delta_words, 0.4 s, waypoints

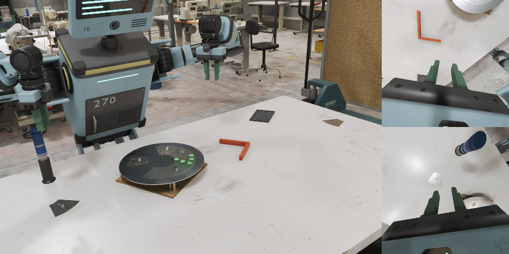R -484 384 980, 0 100 1, 5 -1 100, 30. L 66 359 1347, 0 100 -1, -88 1 47, 30. Base. Camera 645, -2 39 92, 100 6 0

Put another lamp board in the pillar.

R right 7 down 32 near 16 ccw 31 close 1 L right 0 B500500500
